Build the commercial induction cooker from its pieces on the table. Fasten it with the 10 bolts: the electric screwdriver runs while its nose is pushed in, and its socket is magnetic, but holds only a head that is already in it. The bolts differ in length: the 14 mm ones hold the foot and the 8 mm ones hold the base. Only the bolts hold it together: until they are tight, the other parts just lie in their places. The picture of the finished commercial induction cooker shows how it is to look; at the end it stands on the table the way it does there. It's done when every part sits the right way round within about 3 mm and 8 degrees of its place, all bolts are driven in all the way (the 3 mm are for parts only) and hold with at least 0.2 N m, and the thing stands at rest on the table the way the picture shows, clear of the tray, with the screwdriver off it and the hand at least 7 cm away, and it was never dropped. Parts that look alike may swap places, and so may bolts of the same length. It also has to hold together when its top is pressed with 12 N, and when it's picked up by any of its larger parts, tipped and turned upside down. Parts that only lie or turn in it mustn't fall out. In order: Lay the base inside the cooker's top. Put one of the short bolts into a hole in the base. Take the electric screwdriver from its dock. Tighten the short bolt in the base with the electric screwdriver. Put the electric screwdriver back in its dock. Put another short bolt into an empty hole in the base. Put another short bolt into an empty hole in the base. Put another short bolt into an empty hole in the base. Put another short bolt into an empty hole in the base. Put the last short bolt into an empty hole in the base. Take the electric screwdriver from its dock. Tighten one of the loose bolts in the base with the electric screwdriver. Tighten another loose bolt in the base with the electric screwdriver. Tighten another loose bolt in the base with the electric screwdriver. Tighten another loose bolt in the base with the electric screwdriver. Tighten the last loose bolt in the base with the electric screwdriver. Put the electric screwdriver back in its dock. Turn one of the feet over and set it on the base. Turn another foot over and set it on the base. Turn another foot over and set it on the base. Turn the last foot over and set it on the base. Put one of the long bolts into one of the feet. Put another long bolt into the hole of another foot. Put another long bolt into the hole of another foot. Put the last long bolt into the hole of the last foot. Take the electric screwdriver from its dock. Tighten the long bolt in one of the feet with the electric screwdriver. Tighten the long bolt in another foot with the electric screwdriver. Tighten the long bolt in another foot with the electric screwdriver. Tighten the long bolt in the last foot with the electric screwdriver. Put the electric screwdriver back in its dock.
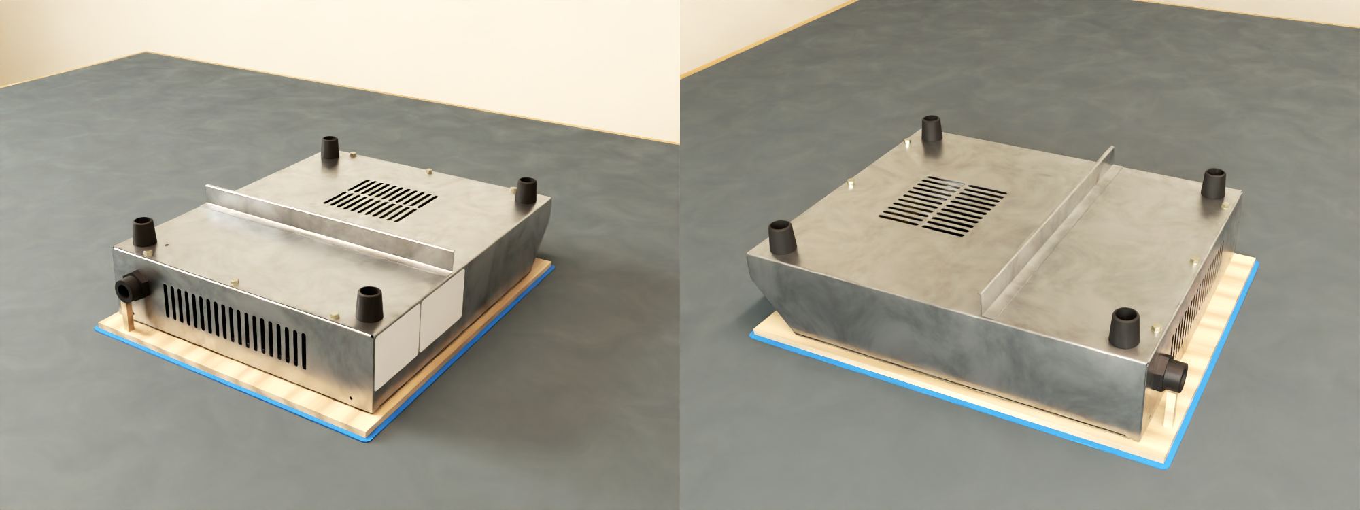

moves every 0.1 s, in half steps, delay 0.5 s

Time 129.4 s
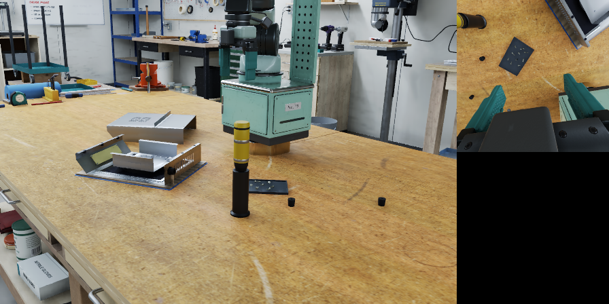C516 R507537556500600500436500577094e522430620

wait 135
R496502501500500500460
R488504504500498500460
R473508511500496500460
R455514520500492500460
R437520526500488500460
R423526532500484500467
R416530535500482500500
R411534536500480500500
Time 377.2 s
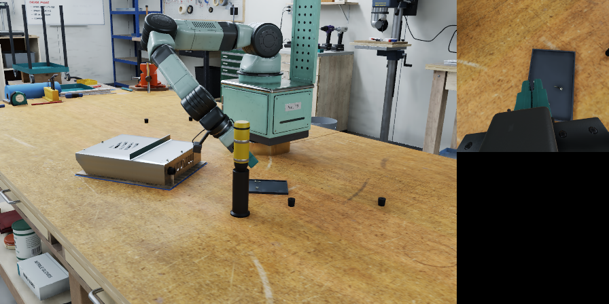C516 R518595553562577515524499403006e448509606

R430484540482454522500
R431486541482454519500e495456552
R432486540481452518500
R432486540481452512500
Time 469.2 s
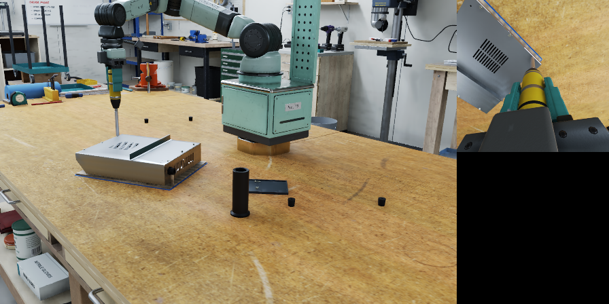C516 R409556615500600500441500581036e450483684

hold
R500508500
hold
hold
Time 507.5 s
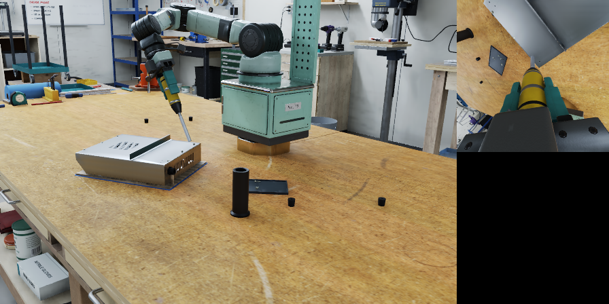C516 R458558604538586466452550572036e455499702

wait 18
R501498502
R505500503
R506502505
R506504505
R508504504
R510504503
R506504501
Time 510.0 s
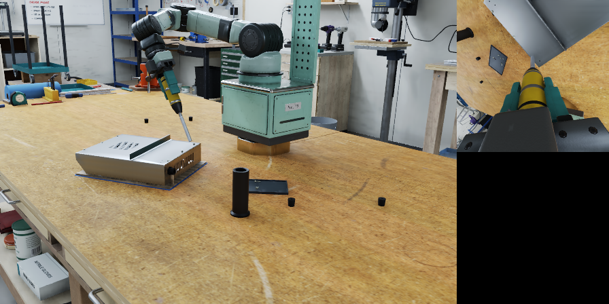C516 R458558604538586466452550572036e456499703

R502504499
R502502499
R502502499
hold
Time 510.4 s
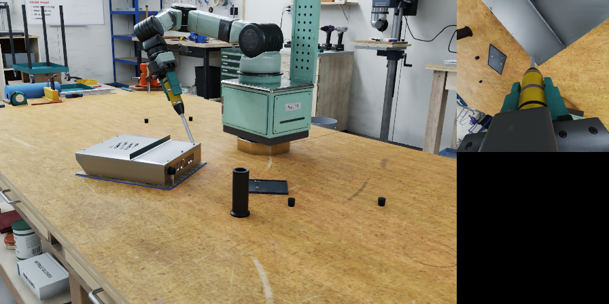C516 R460559605538586466452550572036e456499704

R499502498
R498502501
R498502501
R500502500
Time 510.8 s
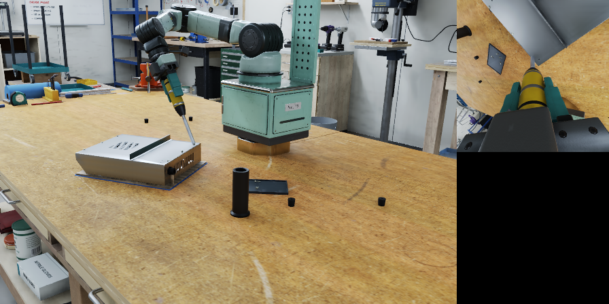C516 R461560605538586466452550572036e456499704

R502504499
R503504498
R504506499
R504506499
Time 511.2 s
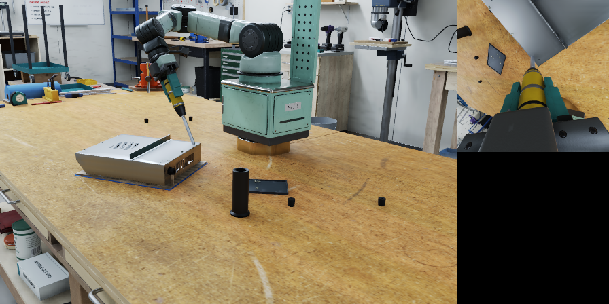C516 R460561605539585465452551571036e456500704

R503506498
R502504496501500502500
hold
hold
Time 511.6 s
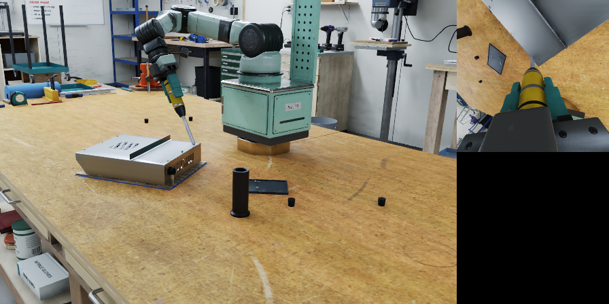C516 R460561604539585465452551571036e456500704

hold
R503506498
R504504499
R502502499
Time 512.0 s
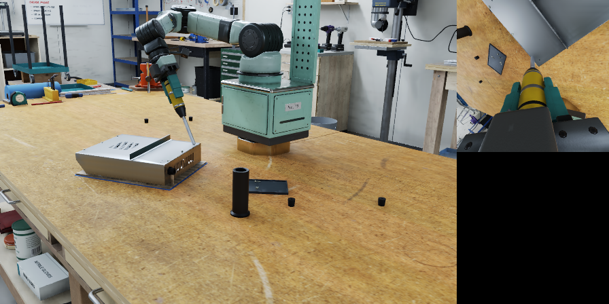C516 R461561604539585465452551571036e456500704

R502500499
hold
R502500499
R502500499
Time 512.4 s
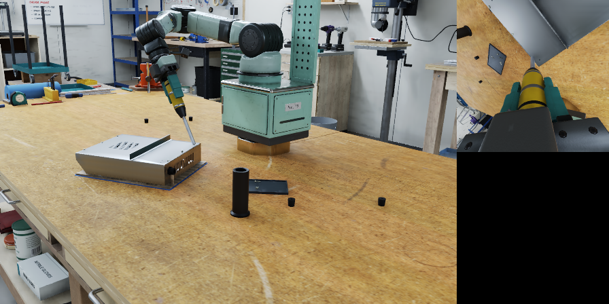C516 R461561604539585465452551571036e456500703

hold
hold
hold
hold
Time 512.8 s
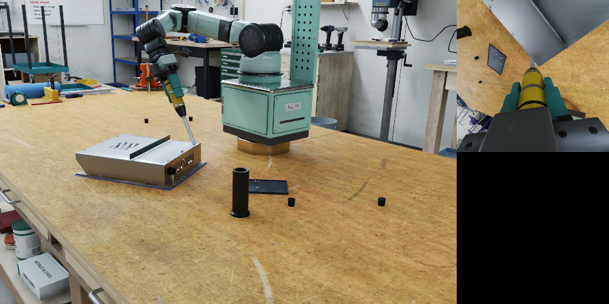C516 R461561604538586465452550572036e456500703

hold
hold
hold
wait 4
R503500498501500502500
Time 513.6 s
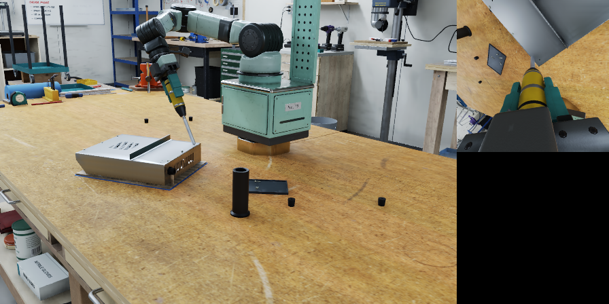C516 R461561604538586466452550572036e456499703

R506492495505500506500
R511484489513500513500
R518482484515500516500
R518482481516500518500
R520486480516500518500
R520488480516500518500
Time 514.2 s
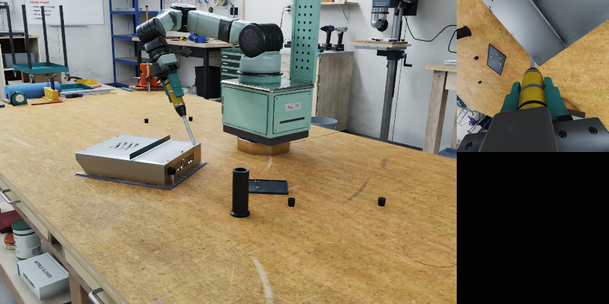C516 R461560604537586466451549572036e456499703

R519490482512500516500
R515492486511500514500
R515496486511500511500
R516498485513500513500
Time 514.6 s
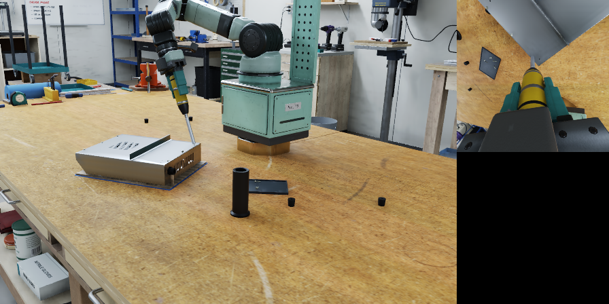C516 R465557600527593476447536577036e455488696

R519498482514500515500
R522498480515500516500
R521500481514500515500
R519502482513500513500
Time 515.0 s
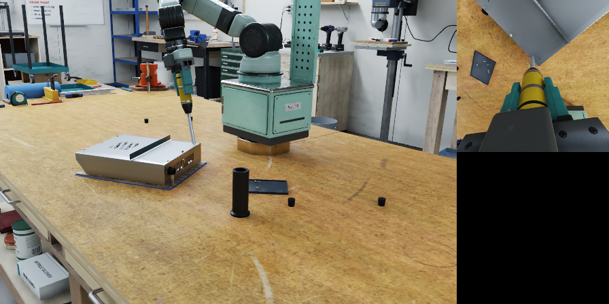C516 R469556597517597485443523579036e454477685

R516504488509500508500
R511502491505500506500
R506502495
hold
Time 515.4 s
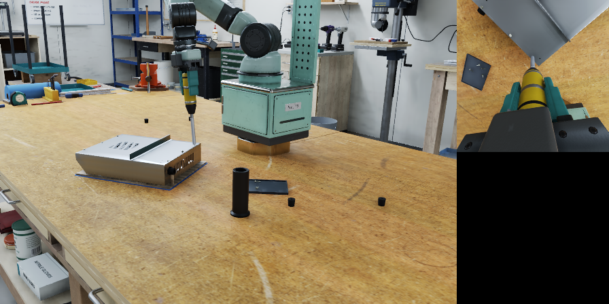C516 R473555593507600494442509581036e454468673

hold
hold
hold
hold
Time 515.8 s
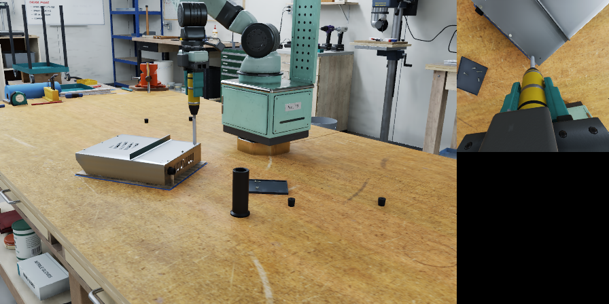C516 R476555590501600500442500581036e455463662

hold
hold
hold
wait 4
R500504500
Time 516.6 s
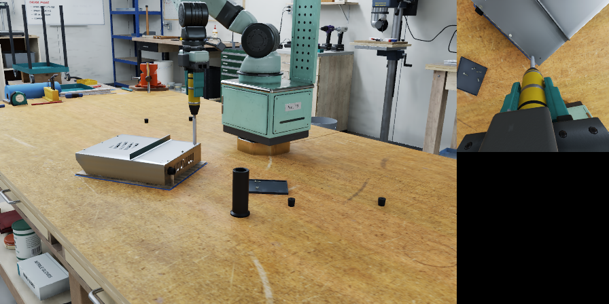C516 R476555590500600501442500581036e455462661

R500506500
hold
R500506500
R500508500
hold
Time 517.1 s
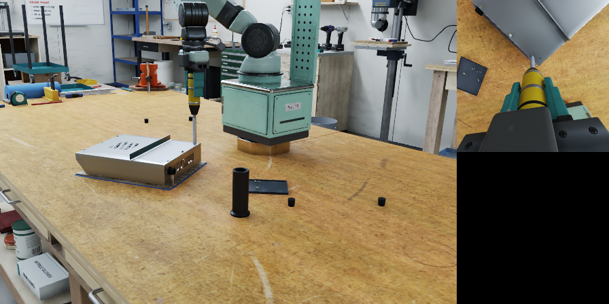C516 R476555590500600501442500581036e455462661

R500508500
hold
hold
hold
